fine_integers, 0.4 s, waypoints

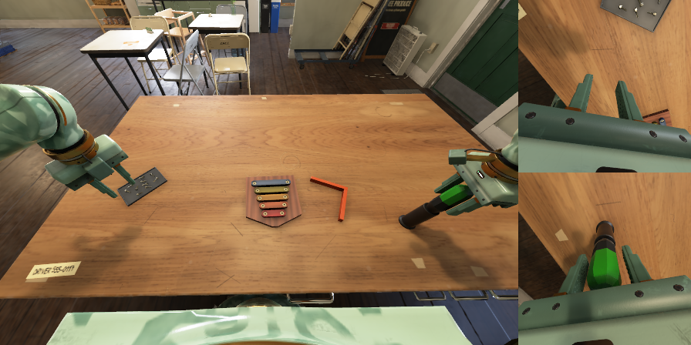R 365 -486 153, 0 1 -100, 99 -14 -1, 52. L 399 341 184, 0 0 -100, 80 -60 0, 36. Base. Camera 163 -1 548, 60 -1 -80, -1 -100 0
36508,-48634,15303,-23675,-20538,-5,5222,39930,34081,18394,-28072,-14102,-26,3622,0,0,0

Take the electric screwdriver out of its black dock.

36445,-48646,15320,-23689,-20552,-46,0,39941,34097,18382,-28065,-14083,6,3622,0,4,0
